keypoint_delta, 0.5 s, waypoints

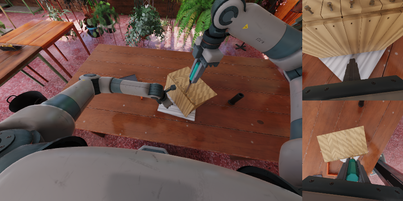R 208 363 358, 0 100 0, 12 0 -99, 28. L 141 635 373, 46 86 23, 46 -1 -89, 0. Base. Camera 658, 0 85 53, 100 0 0

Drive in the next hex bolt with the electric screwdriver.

R489495523502500472496500527 L501510500497502500497502500 B500500500
